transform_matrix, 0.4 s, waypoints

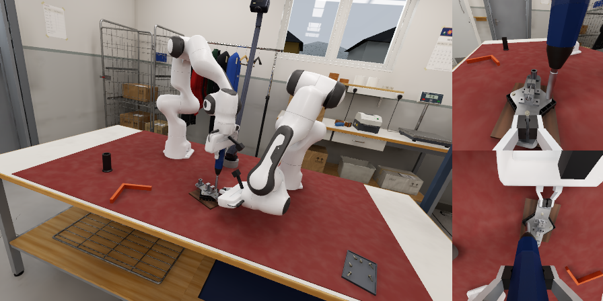R 379 39 211, -1 0 -100, 97 -26 0, 34. L 441 97 74, -27 -94 -20, -96 27 0, 3. Camera 1262 304 576, -90 -25 -35, -31 94 13
right matrix: 0.260 0.966 -0.006 0.379 0.966 -0.260 -0.003 0.039 -0.005 -0.005 -1.000 0.211; gripper: 0.034
left matrix: -0.057 -0.962 -0.266 0.441 -0.194 0.272 -0.943 0.097 0.979 -0.002 -0.202 0.074; gripper: 0.003

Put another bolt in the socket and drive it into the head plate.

right matrix: 0.260 0.966 -0.004 0.378 0.966 -0.260 0.003 0.038 0.002 -0.004 -1.000 0.206; gripper: 0.024
left matrix: -0.056 -0.962 -0.266 0.441 -0.197 0.272 -0.942 0.097 0.979 -0.001 -0.205 0.072; gripper: 0.007
